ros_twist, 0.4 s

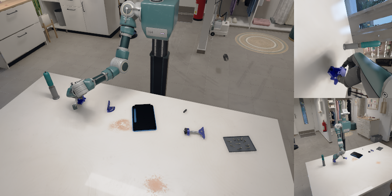R 458 -410 56, -57 -6 -82, 10 -100 1, 12, tips 15 28 124, 16 66 125, 7 44 65, -10 41 58, -21 39 53. Base. Camera 1220 302 886, -71 -22 -66, -30 95 0

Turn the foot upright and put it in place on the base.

twist: {linear: {x: -0.012, y: 0.000, z: 0.010}, angular: {x: 0.03, y: -0.24, z: 0.00}}
gripper: {position: 0.000}
thumb: {thumb_x: 0.000, thumb_y: 0.000, thumb_z: 0.000}
index: {index_x: 0.000, index_y: 0.000, index_z: 0.000}
middle: {middle_x: 0.000, middle_y: 0.003, middle_z: -0.001}
ring: {ring_x: -0.002, ring_y: 0.003, ring_z: -0.003}
little: {little_x: -0.001, little_y: 0.003, little_z: -0.003}
cmd_vel: {linear: {x: 0.000, y: 0.000}, angular: {z: 0.000}}
